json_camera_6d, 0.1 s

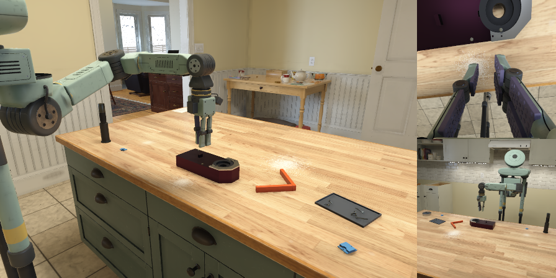R -23 3 962, 0 95 32, 63 25 -73, 22. Base. Camera 1222, -1 -95 -32
{"arm": {"position": [-0.023, 0.003, 0.962], "rotation": [0.776, -0.204, 0.597, 0.631, 0.251, -0.734], "gripper": 0.022}, "base": [0.000, 0.000, 0.000]}

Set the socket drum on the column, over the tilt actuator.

{"arm": {"position": [0.016, 0.031, 0.936], "rotation": [0.807, -0.193, 0.558, 0.590, 0.252, -0.767], "gripper": 0.022}, "base": [0.000, 0.000, 0.000]}
